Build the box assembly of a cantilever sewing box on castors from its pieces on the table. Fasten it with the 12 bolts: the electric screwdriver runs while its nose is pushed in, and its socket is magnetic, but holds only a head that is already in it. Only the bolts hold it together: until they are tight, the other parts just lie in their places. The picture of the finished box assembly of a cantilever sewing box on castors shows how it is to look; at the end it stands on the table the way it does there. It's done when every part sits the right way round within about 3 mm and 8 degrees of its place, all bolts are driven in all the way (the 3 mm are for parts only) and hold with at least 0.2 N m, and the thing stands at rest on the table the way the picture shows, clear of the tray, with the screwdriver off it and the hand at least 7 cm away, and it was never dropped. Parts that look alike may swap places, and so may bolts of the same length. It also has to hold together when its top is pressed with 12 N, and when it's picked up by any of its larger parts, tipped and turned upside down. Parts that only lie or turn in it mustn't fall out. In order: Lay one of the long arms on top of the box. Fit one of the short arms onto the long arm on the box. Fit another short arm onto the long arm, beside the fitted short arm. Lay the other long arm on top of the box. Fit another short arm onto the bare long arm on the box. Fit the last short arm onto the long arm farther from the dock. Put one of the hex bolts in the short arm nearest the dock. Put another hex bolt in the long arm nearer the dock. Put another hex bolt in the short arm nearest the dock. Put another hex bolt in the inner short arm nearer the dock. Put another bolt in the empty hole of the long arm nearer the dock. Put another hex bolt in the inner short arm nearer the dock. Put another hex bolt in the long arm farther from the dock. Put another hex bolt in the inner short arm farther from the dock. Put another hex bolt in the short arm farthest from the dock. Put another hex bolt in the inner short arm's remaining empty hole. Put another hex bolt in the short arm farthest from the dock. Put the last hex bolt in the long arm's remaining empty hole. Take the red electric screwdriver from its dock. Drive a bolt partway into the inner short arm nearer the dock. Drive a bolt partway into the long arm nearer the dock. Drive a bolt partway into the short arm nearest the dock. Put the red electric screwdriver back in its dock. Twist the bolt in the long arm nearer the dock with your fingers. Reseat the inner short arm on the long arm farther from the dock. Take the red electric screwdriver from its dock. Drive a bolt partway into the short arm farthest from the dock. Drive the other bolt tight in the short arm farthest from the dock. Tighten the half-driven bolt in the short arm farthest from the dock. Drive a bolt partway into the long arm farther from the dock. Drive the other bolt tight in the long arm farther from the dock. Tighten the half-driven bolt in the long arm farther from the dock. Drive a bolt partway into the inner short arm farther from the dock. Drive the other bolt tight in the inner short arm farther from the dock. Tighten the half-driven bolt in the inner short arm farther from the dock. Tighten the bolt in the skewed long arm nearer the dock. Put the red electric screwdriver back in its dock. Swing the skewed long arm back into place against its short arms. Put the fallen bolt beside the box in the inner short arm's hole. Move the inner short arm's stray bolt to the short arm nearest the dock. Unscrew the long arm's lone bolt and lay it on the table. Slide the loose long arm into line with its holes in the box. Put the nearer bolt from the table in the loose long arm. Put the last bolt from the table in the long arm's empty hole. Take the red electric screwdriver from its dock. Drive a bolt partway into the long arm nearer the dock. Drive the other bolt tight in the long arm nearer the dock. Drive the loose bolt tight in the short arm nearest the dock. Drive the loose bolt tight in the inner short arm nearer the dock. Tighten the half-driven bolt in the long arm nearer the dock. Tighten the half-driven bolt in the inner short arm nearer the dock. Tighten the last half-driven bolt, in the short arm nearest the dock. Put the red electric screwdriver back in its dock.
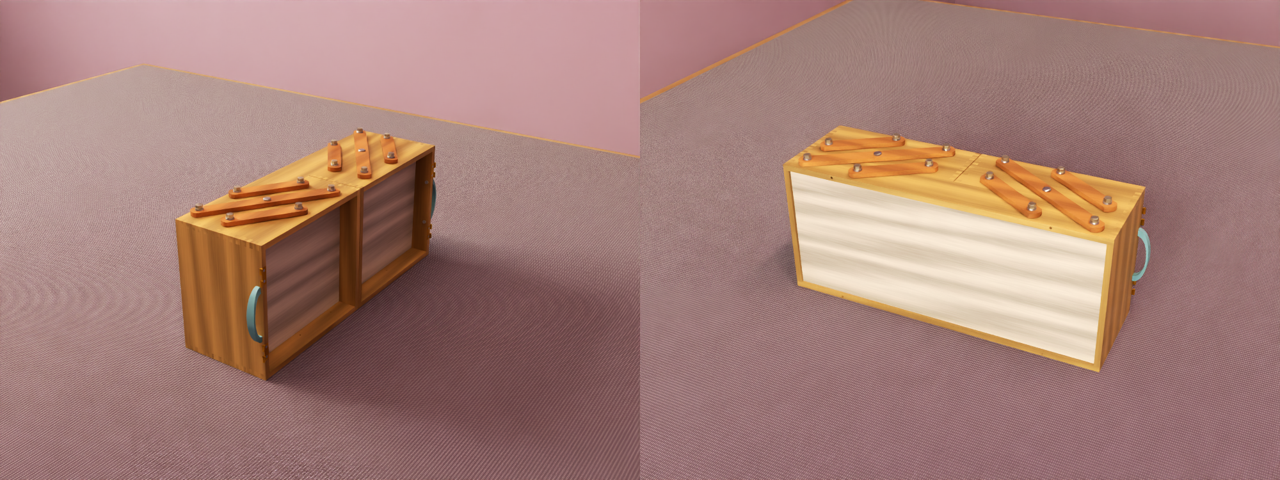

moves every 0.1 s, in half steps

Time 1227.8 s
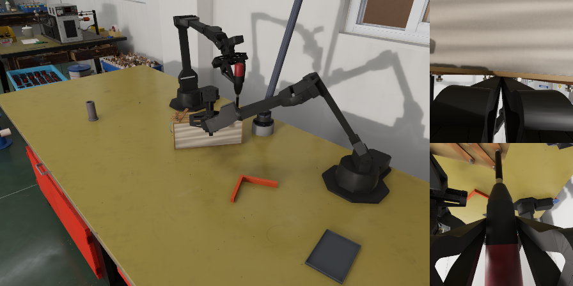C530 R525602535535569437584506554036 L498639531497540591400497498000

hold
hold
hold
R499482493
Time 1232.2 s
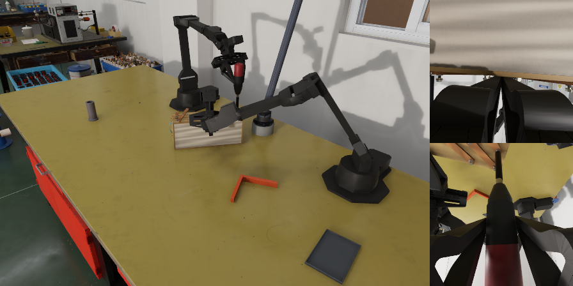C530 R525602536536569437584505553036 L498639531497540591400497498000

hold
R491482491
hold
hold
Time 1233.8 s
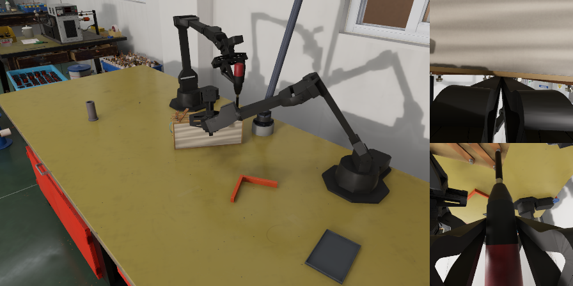C530 R525602535535569437584505553036 L498639531497540591400497498000

R494480493
hold
hold
hold
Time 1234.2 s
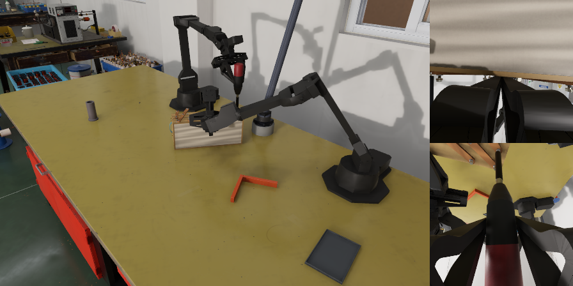C530 R525602535535569437585505553036 L498639531497540591400497498000

hold
hold
hold
hold
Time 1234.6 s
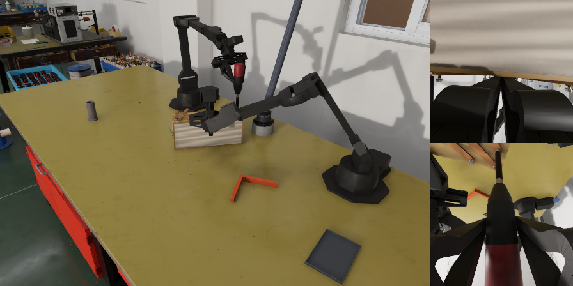C530 R525602535535569437585505553036 L498639531497540591400497498000

hold
hold
hold
R491480496
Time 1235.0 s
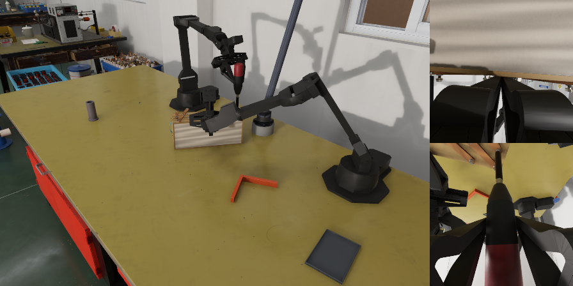C530 R525602535535569437585505553036 L498639531497540591400497498000

R488478497495502498500
R487478499
hold
R489480495495502498500
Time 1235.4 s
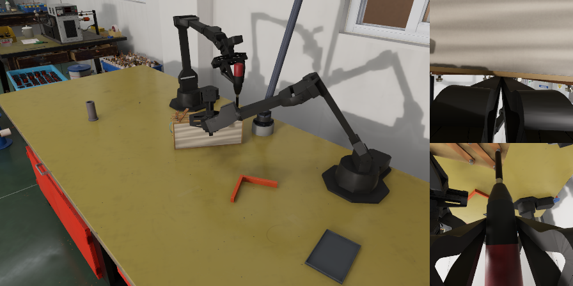C530 R524602535535569437585505553036 L498639531497540591400497498000

R491482491
hold
hold
R494480499
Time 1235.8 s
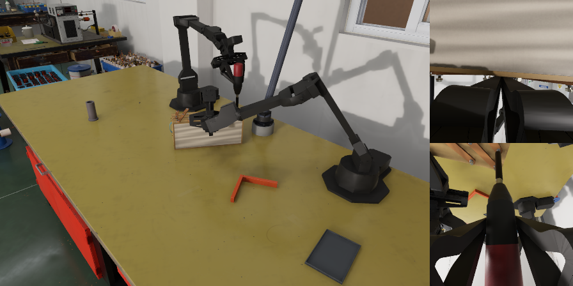C530 R524602535535569437585504552036 L498639531497540591400497498000

R496476505
R498476505494500499500
hold
R502476501493498497500
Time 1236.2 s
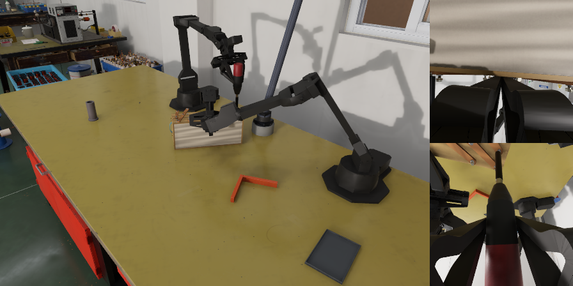C530 R524602535535569437585505552036 L498639531497540591400497498000

R505474498
R506474496
R505474494
R501474492
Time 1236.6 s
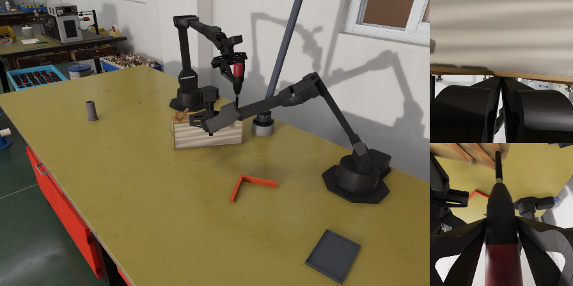C530 R524602536535569437585505552036 L498639531497540591400497498000

R499474488493500497500
R497474488493502497500
R494474489
R492476492
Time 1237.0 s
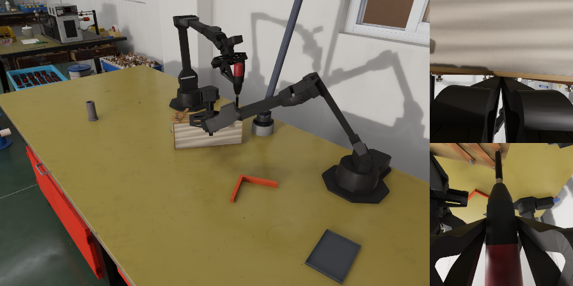C530 R524602535535569437585505553036 L498639531497540591400497498000

R492476499
R496476500
R498476504495500496500
R502478501
